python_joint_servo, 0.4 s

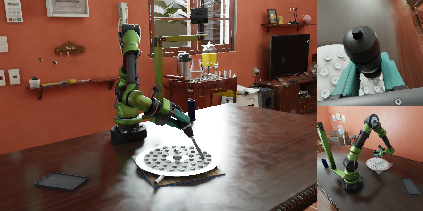R joints 21 28 -9 112 35 94 -34, 389 -6 909, 23 83 -50, 78 15 60, 36. Camera 1256 -786 1228, -77 60 -21, 62 79 -3
arm.servo_j([0.372, 0.485, -0.161, 1.963, 0.608, 1.646, -0.589])
arm.gripper.move(0.036)

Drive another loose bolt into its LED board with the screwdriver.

arm.servo_j([0.378, 0.466, -0.164, 1.971, 0.593, 1.659, -0.585])
arm.gripper.move(0.027)
